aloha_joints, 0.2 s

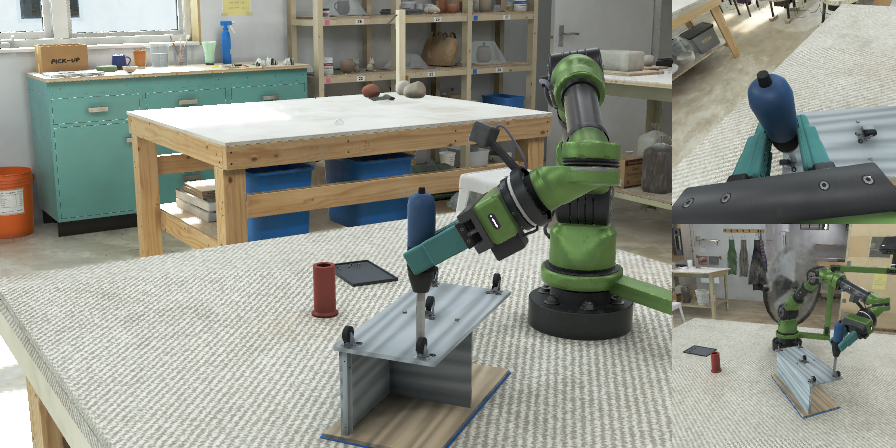R joints -41 42 12 66 -100 108 -105, 483 249 247, 56 -63 -53, -75 -67 0, 32. Camera 1087 1149 540, -46 -85 -23, -88 48 -2
[-0.707, 0.731, 0.205, 1.160, -1.740, 1.885, -1.825, 0.34]

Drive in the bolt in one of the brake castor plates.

[-0.704, 0.734, 0.208, 1.166, -1.736, 1.878, -1.814, 0.00]
